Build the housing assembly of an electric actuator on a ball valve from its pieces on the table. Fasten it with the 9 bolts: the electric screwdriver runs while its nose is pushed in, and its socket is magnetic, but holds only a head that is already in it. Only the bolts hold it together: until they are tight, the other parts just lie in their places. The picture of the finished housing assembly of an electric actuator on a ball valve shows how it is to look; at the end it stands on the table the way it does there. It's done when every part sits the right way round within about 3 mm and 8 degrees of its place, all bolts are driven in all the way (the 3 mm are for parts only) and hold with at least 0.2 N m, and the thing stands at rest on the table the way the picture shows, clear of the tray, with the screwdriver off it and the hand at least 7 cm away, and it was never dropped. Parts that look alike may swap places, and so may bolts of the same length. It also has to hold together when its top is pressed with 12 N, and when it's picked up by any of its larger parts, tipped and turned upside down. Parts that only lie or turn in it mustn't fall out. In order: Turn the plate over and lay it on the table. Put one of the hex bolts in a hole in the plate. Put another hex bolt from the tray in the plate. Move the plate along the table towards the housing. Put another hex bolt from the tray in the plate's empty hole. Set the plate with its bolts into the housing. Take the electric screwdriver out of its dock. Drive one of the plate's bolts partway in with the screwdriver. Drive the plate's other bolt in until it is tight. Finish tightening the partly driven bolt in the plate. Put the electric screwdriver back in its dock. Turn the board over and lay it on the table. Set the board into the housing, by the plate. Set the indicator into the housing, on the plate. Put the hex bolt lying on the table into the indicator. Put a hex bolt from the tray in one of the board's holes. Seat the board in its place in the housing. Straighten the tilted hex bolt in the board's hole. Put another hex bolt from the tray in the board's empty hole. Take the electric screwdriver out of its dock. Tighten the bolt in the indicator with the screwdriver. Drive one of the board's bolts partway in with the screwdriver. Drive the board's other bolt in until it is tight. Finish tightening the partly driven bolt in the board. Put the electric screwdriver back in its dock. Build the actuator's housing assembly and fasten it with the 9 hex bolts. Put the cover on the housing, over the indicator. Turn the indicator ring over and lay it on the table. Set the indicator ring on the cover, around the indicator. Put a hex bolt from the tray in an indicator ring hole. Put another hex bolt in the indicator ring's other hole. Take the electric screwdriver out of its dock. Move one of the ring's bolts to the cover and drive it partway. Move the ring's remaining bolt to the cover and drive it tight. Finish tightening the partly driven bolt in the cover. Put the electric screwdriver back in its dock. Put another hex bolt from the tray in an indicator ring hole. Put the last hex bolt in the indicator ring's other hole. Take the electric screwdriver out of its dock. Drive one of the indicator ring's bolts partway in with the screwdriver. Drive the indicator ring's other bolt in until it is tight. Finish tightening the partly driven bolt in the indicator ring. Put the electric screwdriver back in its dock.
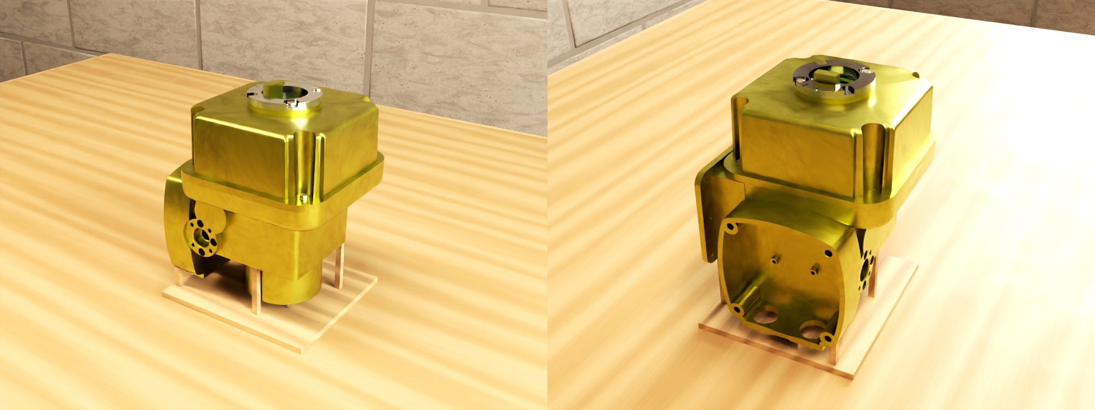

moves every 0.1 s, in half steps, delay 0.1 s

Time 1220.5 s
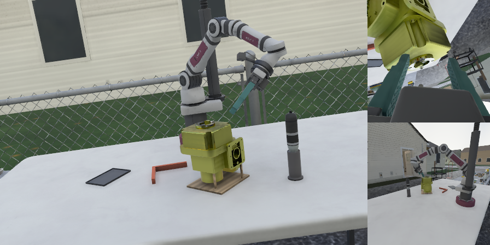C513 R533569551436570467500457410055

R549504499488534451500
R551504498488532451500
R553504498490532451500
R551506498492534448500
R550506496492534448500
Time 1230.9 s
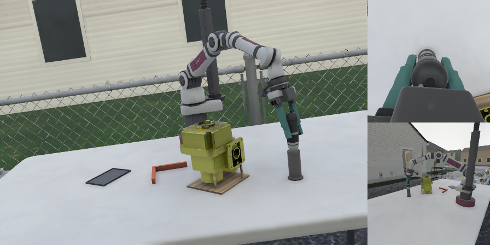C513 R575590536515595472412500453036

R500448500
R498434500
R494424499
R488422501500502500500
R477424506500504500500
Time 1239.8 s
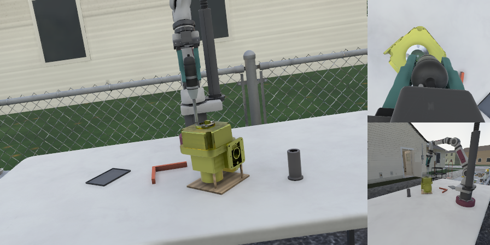C513 R502540546501595469400499495036

R498502499
R500502500
hold
R500500500
R500502500
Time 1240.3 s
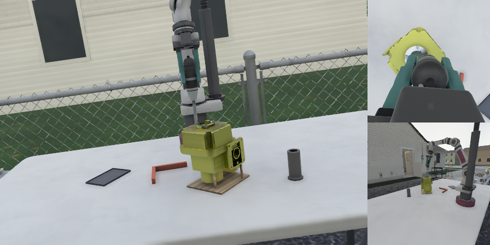C513 R501541545501595469400499495036

hold
hold
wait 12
R500504500
R500506500
hold
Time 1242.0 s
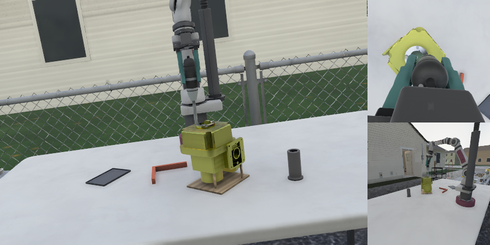C513 R501541545501595469400499495036

R500506500
hold
R500506500
hold
R501508498
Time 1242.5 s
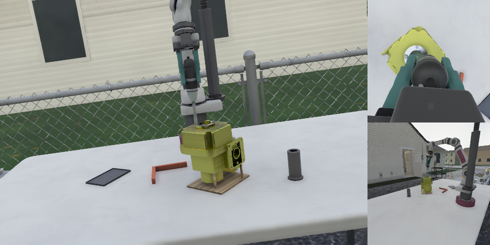C513 R501542546500595469400499495036

hold
hold
hold
R500506500
R500508500
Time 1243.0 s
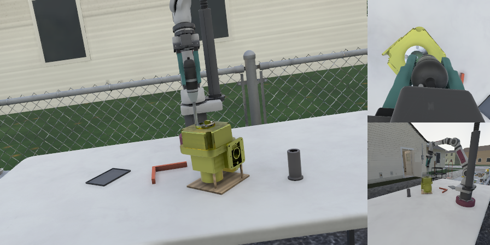C513 R502542545501595469400499495036

hold
hold
R500506500
R500508500
hold
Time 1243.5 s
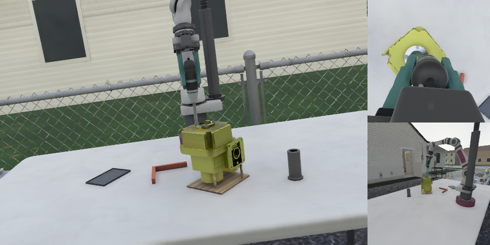C513 R502543546501595469400499495036

hold
hold
hold
hold
hold
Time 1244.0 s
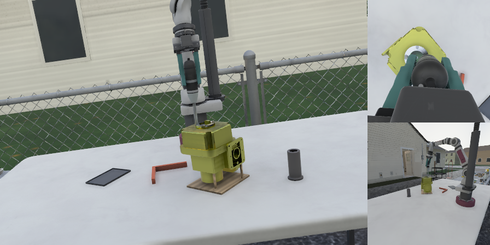C513 R502543546501595469400499495036

hold
hold
R500502500
R500496500
R500490498501500498500
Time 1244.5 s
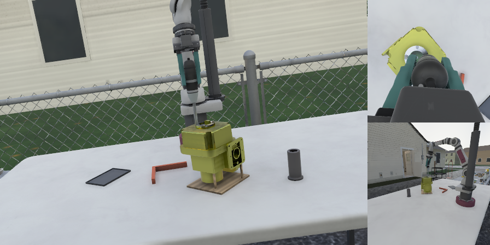C513 R502542546501595469400499495036

R500484500
R507472504
R516472508
R526478512
R531488517
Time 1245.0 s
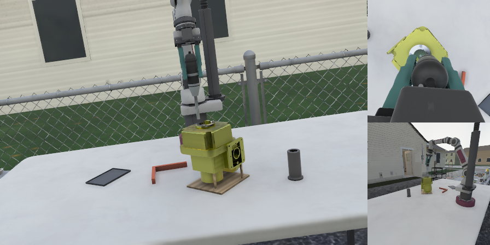C513 R504538547501595469400500495036

R533498519
R528504516
R519506510
R509506504
R502502501
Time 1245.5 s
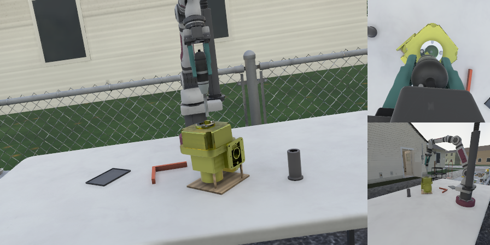C513 R511538550501595469400500495036

hold
hold
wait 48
R503500497
R510502489
R513504485
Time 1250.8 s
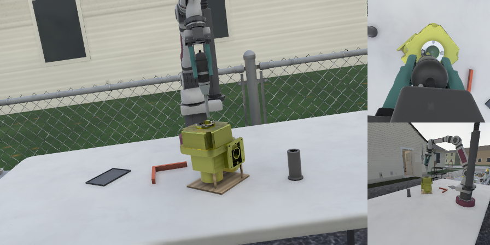C513 R512539550501595469400500495036

R514504482
R513504487
R508504492
R503504497
R500502500
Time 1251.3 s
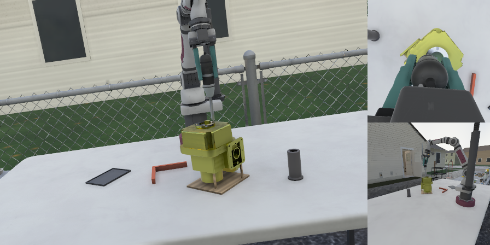C513 R515541546501595469400500495036

R500502500
hold
R500500500
hold
R500502500
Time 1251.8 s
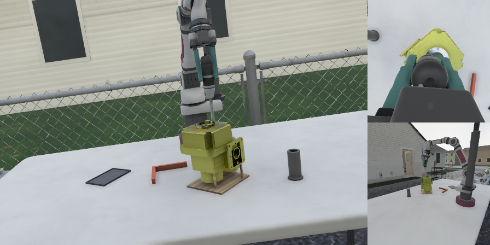C513 R515541546501595469400500495036

hold
R500502498
R500502498
hold
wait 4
R501504498
